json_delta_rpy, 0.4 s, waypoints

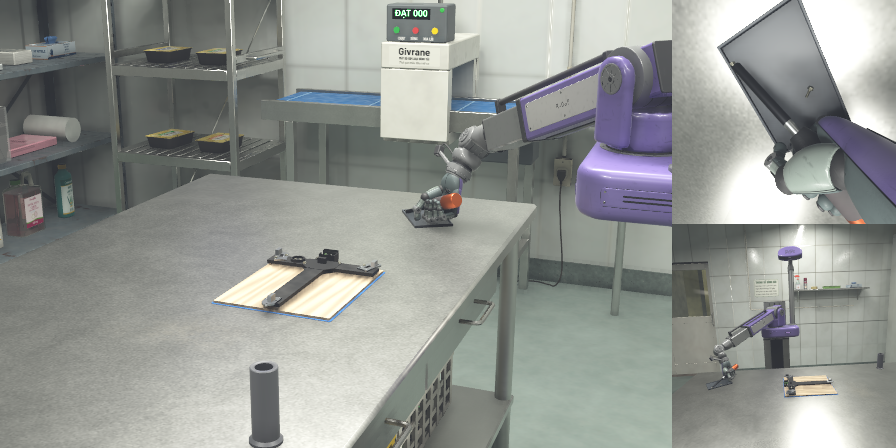R 580 -277 34, 59 76 -28, -16 -23 -96, 0, tips 36 65 101, 19 31 73, 6 29 74, -8 26 70, -21 27 70. Base. Camera -70 1789 652, 37 -89 -28, -92 -38 -1

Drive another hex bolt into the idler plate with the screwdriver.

{"arm": {"position": {"x": 7.2, "y": -10.1, "z": 0.3}, "rotation": {"roll": -0.2, "pitch": 0.2, "yaw": -0.1}, "thumb": {"thumb_x": -1.4, "thumb_y": 1.8, "thumb_z": -1.0}, "index": {"index_x": 0.8, "index_y": -1.6, "index_z": -4.0}, "middle": {"middle_x": -0.8, "middle_y": 0.0, "middle_z": -1.0}, "ring": {"ring_x": -0.7, "ring_y": 3.1, "ring_z": -16.9}, "little": {"little_x": 3.0, "little_y": 0.0, "little_z": -17.0}}}
